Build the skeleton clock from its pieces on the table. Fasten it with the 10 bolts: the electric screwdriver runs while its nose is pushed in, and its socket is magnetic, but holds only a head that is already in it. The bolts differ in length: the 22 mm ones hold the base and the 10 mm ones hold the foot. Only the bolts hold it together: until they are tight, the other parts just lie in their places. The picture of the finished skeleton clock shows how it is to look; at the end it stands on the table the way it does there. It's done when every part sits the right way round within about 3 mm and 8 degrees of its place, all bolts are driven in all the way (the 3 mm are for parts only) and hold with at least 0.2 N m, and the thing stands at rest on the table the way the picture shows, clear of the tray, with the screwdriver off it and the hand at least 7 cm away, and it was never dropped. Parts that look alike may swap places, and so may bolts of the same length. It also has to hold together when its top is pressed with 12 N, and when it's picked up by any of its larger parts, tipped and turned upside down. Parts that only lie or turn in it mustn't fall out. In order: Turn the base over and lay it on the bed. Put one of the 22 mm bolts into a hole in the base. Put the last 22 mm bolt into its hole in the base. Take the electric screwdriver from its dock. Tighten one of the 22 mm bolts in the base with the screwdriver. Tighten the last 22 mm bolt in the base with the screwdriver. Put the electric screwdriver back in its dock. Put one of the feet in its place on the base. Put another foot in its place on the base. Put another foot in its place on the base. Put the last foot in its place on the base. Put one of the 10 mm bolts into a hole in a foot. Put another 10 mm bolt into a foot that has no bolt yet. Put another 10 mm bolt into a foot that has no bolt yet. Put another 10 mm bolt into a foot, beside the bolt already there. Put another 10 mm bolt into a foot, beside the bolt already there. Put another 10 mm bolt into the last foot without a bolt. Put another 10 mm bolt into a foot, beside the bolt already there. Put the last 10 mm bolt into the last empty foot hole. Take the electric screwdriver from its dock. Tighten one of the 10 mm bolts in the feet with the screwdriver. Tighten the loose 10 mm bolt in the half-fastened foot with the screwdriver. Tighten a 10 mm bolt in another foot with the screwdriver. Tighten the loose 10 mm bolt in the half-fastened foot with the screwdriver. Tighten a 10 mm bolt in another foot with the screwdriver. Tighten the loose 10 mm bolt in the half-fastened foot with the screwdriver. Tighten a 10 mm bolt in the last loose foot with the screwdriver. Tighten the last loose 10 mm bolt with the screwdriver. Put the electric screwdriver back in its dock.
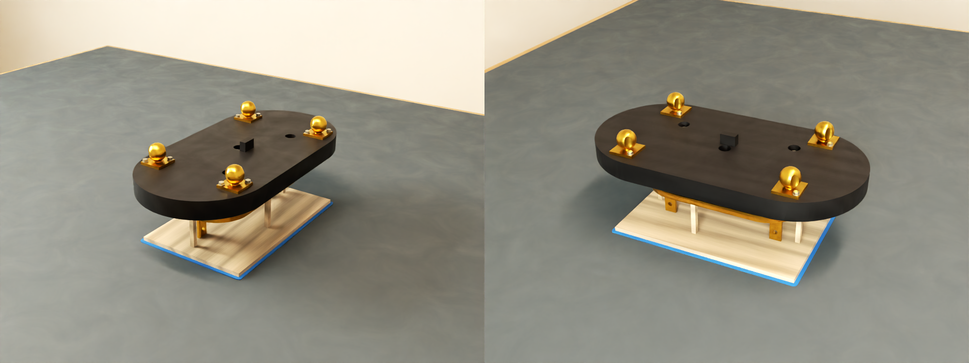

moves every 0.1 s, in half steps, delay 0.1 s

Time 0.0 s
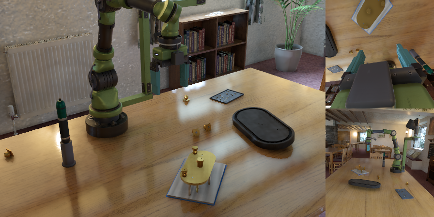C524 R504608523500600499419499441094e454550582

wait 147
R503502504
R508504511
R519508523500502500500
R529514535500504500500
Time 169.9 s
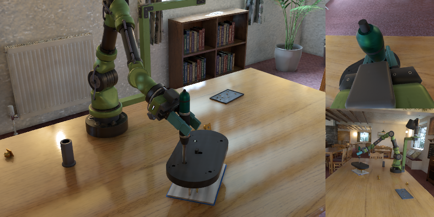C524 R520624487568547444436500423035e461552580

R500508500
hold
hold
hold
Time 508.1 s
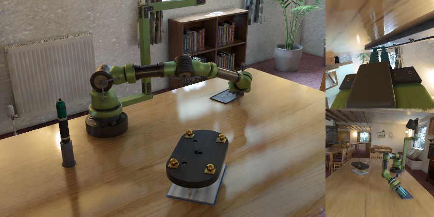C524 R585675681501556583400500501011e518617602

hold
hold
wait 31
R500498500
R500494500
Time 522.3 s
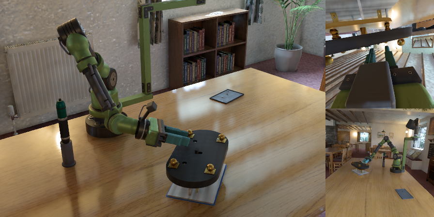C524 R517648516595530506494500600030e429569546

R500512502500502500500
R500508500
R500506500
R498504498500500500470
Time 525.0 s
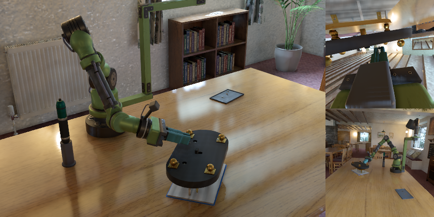C524 R519648517593535507493500600006e432567548

R535474512495488540500
R540476515495486546500
R544482516491484551500
R546488516490484555500
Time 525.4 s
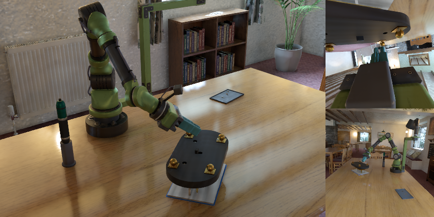C524 R527642519577562513483500599006e444558559

R547492513488484555500
R545496514488484553500
R546502516486486554500
R546506516482484552500
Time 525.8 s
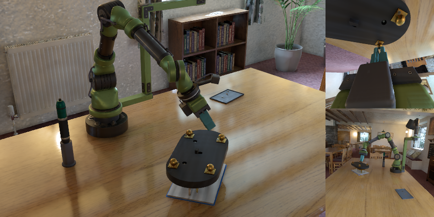C524 R537640522544589514471500596006e458558564

R546514516481484550500
R541520514481486548500
R537522511483488540500
R528522509486490531500
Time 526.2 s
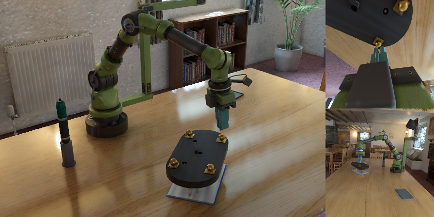C524 R547643526507600503461500592006e478566565

R519526504490492522500
R513526504494494513500
R506522501
R502516500
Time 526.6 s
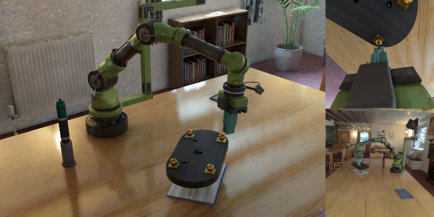C524 R551648527492600497456500590006e489574566

R498510500
R498506500
hold
hold
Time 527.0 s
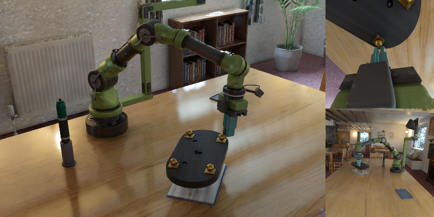C524 R551650526493600497456500590006e489574565

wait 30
R502500502
R502502502498498500500
R500504502
hold
R500504500
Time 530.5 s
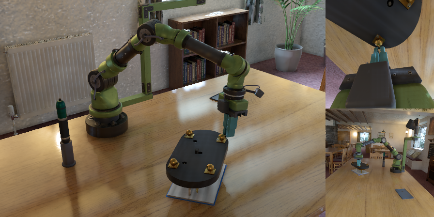C524 R551651527493600496455500589006e490574566

R500504500
R500504500
hold
hold
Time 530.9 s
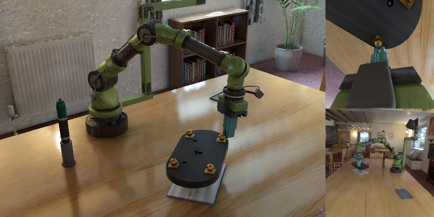C524 R551651527493600496455500589006e490574566

hold
hold
hold
hold
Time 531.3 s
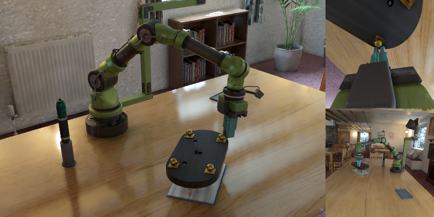C524 R551652527493600496455500589006e490574566

R500502500
hold
R500504502
R500506502500500500514
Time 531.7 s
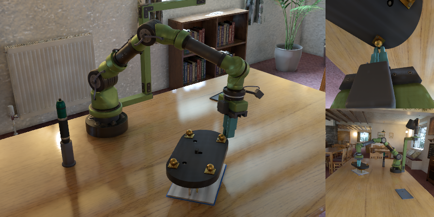C524 R551652527493600496455501589006e490574566

R500508502500500500506
hold
hold
hold
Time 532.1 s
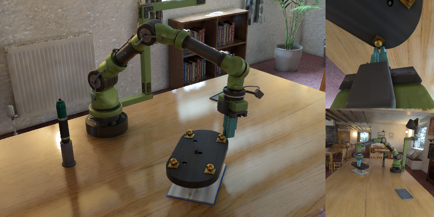C524 R551652527493600495455501589010e490574566

hold
hold
hold
hold
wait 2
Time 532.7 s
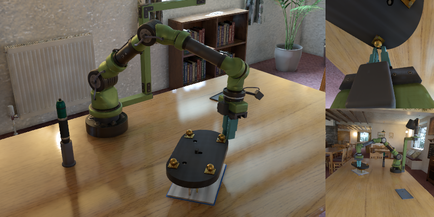C524 R551653527493600496455501589012e490575566

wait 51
R498498500
R498496500
R500494500
R502488500
R505484503502500498500
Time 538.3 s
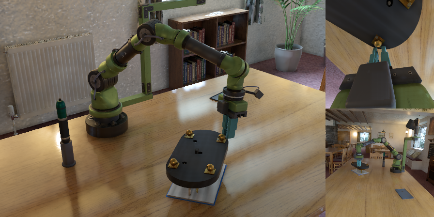C524 R551651527493600496455501589012e489574566

R514480511503496493500
R524478520502494489518
R539480533505490483500
R552484547508486478500
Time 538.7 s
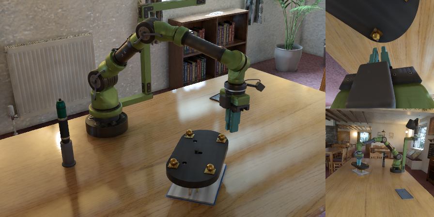C524 R555647530499600497452502588012e489573567

R563484561509484472500
R571482572512482465500
R572476578513482461500
R568468581513482461500e481486498
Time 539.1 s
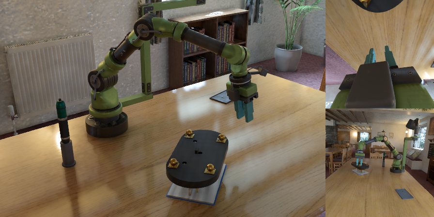C524 R567644543518598505444506582030e487570569

R567460583515484460500
R563456584515486462500
R557452587515488462500
R550448588518488464500
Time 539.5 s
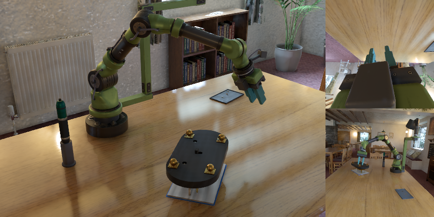C524 R583634563547586520436517575030e483567569

R543444587520490466500
R541438588520492466500
R539436588520494466500
R535438587522496467500
